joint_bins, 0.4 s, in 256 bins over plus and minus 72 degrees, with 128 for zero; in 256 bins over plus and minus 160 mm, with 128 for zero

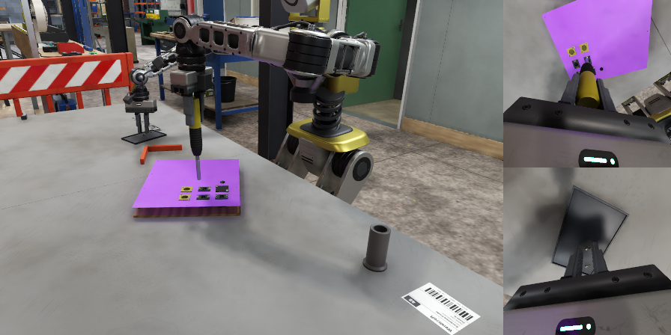R joints 87 78 -112 75 -80 64 -59, 401 -535 28, 4 6 -100, 80 -60 0, 18. L joints 98 25 -87 92 -83 96 8, 452 74 226, 0 0 -100, -87 -50 0, 30. Torso joints 369. Base. Camera 836 921 485, -50 -77 -39, -84 55 0

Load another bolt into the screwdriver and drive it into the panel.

130 129 129 129 127 131 129 41 128 128 128 128 128 128 128 47 128 128 128 128
